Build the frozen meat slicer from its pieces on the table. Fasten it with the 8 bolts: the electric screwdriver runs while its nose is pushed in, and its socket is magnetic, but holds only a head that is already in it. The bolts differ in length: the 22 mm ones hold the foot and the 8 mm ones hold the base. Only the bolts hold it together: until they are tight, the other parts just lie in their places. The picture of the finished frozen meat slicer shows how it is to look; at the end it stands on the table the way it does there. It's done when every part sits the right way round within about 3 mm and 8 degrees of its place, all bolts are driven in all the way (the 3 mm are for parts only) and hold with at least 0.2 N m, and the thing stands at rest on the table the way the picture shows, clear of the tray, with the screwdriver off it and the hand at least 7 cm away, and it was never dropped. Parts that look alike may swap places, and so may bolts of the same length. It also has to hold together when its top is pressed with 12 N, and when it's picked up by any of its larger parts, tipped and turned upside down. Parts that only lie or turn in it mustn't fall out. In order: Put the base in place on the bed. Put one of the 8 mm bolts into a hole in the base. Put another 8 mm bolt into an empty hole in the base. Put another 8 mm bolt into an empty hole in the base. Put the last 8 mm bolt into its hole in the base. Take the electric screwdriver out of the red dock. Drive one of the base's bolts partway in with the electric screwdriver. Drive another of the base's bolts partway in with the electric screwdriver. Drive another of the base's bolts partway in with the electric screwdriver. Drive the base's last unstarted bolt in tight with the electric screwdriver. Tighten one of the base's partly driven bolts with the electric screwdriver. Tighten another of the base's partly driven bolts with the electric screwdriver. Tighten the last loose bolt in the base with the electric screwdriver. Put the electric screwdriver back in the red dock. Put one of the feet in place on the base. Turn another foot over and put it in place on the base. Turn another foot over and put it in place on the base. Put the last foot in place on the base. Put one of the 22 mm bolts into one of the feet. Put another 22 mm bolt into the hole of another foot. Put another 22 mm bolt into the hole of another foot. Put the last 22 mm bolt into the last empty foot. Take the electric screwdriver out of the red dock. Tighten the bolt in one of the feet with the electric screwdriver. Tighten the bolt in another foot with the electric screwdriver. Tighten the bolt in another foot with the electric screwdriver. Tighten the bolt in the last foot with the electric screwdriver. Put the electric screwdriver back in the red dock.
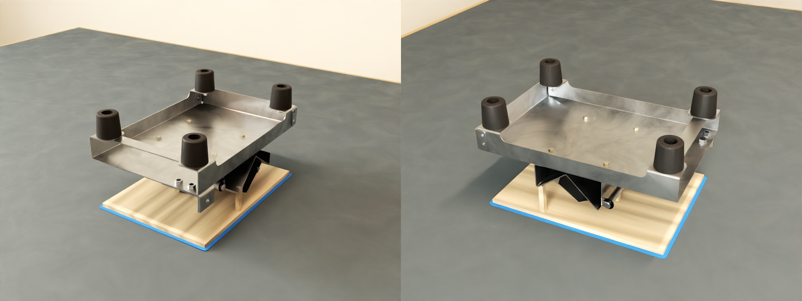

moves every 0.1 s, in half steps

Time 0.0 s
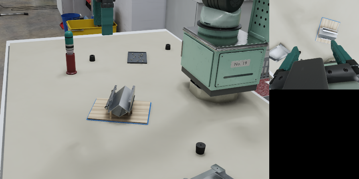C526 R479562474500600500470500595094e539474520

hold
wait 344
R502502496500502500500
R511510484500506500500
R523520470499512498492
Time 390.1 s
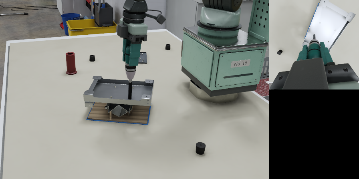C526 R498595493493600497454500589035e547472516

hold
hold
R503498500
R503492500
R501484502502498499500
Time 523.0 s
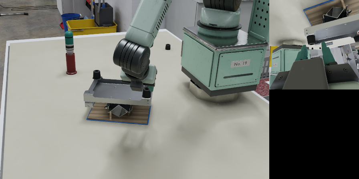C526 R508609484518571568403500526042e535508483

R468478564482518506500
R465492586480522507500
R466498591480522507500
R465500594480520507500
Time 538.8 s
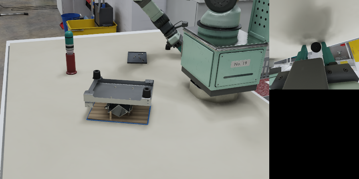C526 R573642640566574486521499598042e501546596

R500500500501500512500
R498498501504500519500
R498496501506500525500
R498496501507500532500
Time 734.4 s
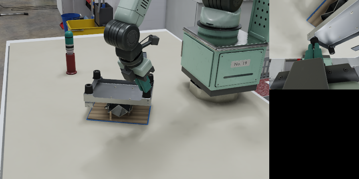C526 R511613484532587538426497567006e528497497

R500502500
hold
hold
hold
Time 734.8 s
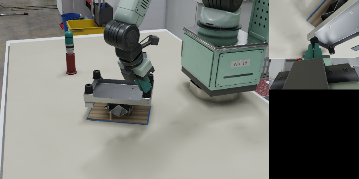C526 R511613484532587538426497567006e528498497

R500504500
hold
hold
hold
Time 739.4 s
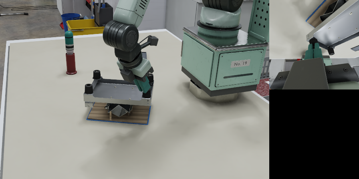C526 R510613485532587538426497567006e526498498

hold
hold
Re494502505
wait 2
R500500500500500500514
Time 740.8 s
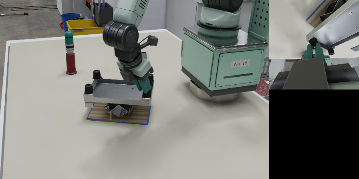C526 R510613485532587538426497567012e525498499

hold
hold
hold
hold
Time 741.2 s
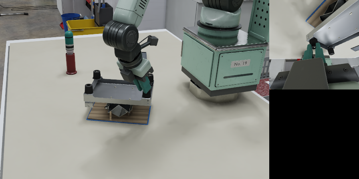C526 R510613485532587538426497567012e525498499

hold
hold
hold
hold
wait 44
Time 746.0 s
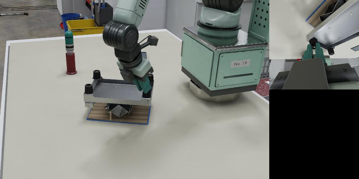C526 R510613485532587538426497567012e525498499

R500494500
R498476504
R488466517498498501500
R471476542494494505500
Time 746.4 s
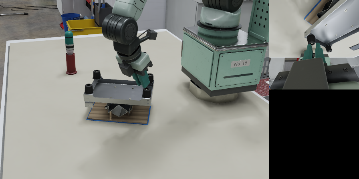C526 R508609487530587538425497567012e526495501

R455492564490492507500
R445502576489490508500
R445508584489490508500
R449510588489488508500
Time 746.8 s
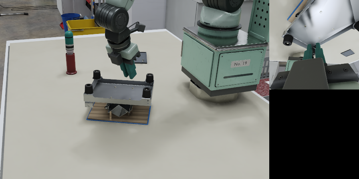C526 R497609504523592532421498561012e524490511

R453512590489488508500
R460514590487490510500
R464514595487490510503
R468514594489488508500
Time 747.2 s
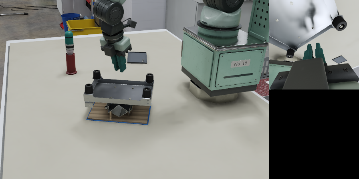C526 R489612524514596525416498555015e520487523

R473514598489488508500
R480514597488490507495
R483514598486490508500
R489516596486490508500
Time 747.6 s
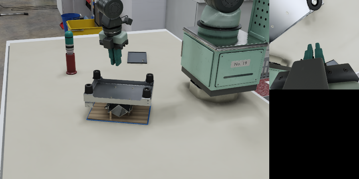C526 R485616544507598517412498548010e517485538

R496516598488490507500
R504516599488490507500
R510516600486488505500
R513516598486488505500
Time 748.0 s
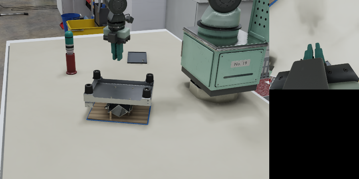C526 R486619565502600508409499541010e516485557

R516516595486490505500
R522516596486490505500
R525516594486490505500
R531518592486490505500
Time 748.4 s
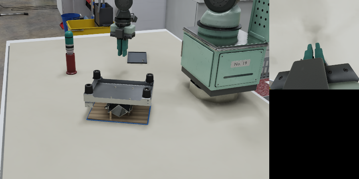C526 R490622585498600498406499534010e521487582

R537518592486490505500
R543518588488490504500
R546516585487490502500
R551518582485490504500
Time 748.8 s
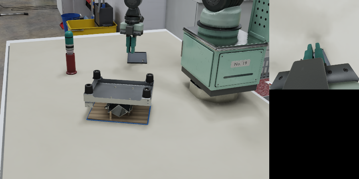C526 R500626604496599488404499527010e534493606

R553520578485490504500
R554522572487490502500
R550520560490492503500
R540522547491494502500
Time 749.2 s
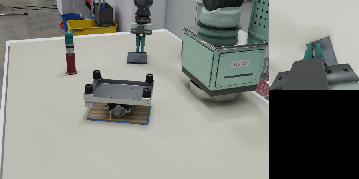C526 R511630618495598479402499520010e552501623

R530524537494496502500
R516528521
R506524508
R500512500
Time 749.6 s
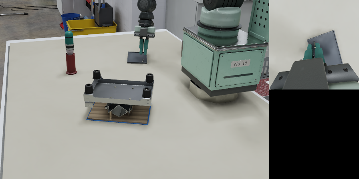C526 R514636622494597477402499519010e557507629

R500504500
hold
hold
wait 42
R499508496
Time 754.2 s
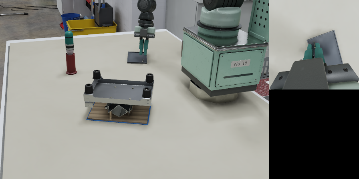C526 R514636622494597477402499519010e556507629

R498516491
R499522488
R499522488
R498520491
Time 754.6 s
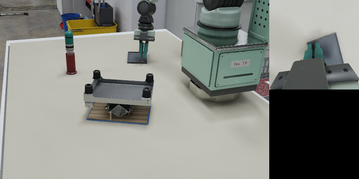C526 R513640620494597477402499519010e554510629

R499516496499500498500
hold
hold
hold
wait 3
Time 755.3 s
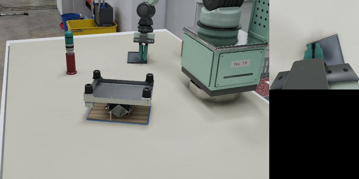C526 R513642619495597476402500519010e552512630

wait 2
R500502500
hold
R500504500
hold
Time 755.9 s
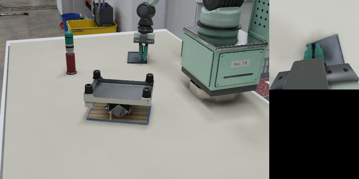C526 R513642619495597476402500519010e552512630

R500502500
R500502500
R500504500
hold
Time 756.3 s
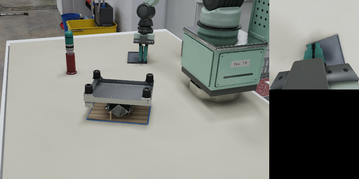C526 R513643619495597476402500519010e552513630

R500502500
R500502500
hold
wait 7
R500500500500500500490
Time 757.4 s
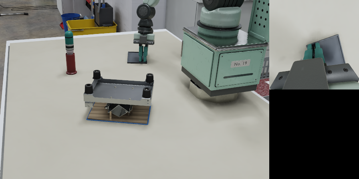C526 R513643619495597476402500519010e552513630

hold
hold
hold
hold
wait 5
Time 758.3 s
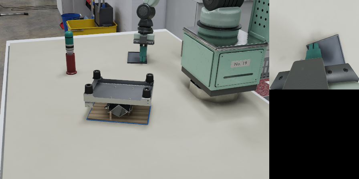C526 R513643619495597476402500519002e552513630

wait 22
R497492500500502500500
R493482500500504500500
R487482500500508500500
R481492502500512500500
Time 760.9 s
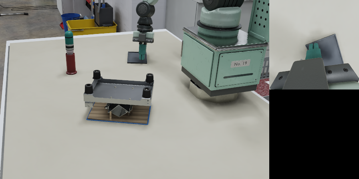C526 R512641619494597477403500522002e552511629

R483506500500510500500
R491516502500506500500
R497514500
hold
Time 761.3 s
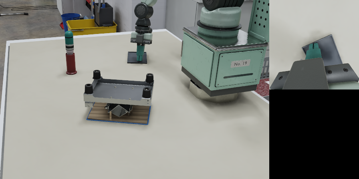C526 R509643620493597477404500527002e550513629

hold
hold
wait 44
R500502500
hold
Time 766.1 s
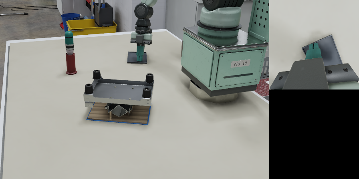C526 R509643619493597477404500527002e550513629

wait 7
R500500500500500500514
R500500500500500500507
hold
hold
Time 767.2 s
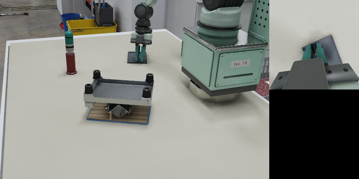C526 R509643619493597477404500527013e550513629

hold
hold
R500500500500500500505
hold
hold
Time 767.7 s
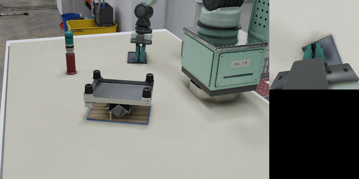C526 R509643619493597477404500527012e550513629

hold
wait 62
R500498500498500501500
R500486503496500501500
R502474506491500502500
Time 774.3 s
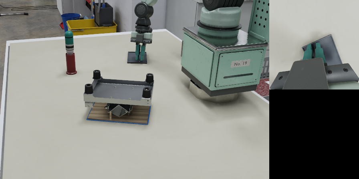C526 R509641620493597475404500527012e552513630

R503472510484500505500
R504476512476500508500
R504480512469500508500
R503484510467500510500
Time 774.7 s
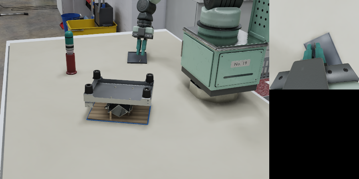C526 R510636622488590458404500527012e566518636

R502486509467500510500
R503488508466500508500
R502490506466500508500
R502492506466500511500
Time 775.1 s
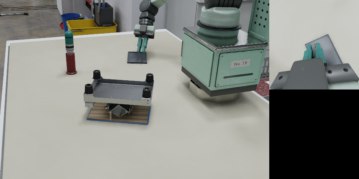C526 R511634624483578440404500527012e576530641

R501492504468500511500
R501494504473500508500
R501496504476500505500
R501498504481500504500
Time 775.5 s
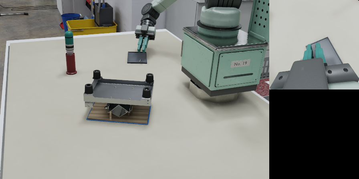C526 R511632625478561424404500527012e580542642

R501506502488500504500
R500512500494500502500
hold
R500502500
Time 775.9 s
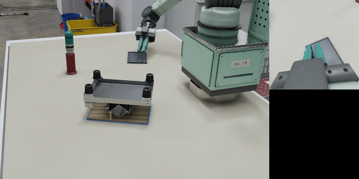C526 R511634625478558422404500527012e580547643

hold
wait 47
R498506497
R497514492
R497520490
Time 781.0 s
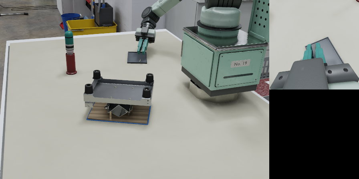C526 R511635624478558422404500527012e579547643

R497522490
R497520492
R499518496
R499512498
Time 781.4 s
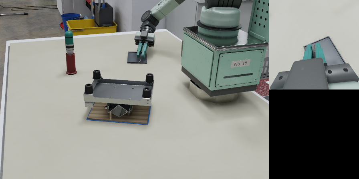C526 R510639623478558422404500527012e578550643

hold
hold
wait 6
R500502500
hold
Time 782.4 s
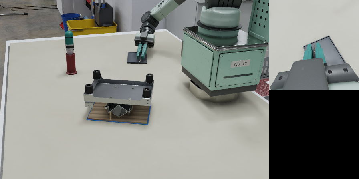C526 R510640623478558422404500527012e578551643

R502502499
R502502499
R503504500
R500504500
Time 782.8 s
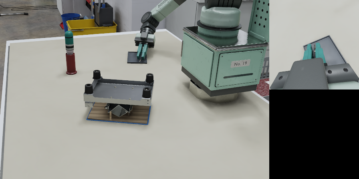C526 R510641623478558422404500527012e578551643

R500502500
R500502500
hold
hold
